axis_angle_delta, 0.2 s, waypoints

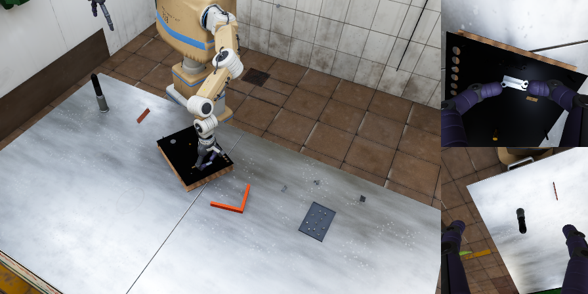R 400 -86 423, 0 0 -100, 0 100 0, 126, tips 0 -74 146, 0 74 147. L 383 604 78, -1 0 -100, 98 20 -1, 29, tips 0 24 130, 0 -22 130. Base. Camera 956 1374 1270, -42 -51 -75, -77 64 0

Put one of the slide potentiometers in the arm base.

right position: 0.0 0.0 0.0; index: 0.0 0.0 0.0
left position: 0.0 0.7 -2.1; rotation: 0.45 -0.19 0.87 0.8; gripper: 1.5; thumb: 0.0 -0.5 -0.2; index: 0.0 0.8 -0.4
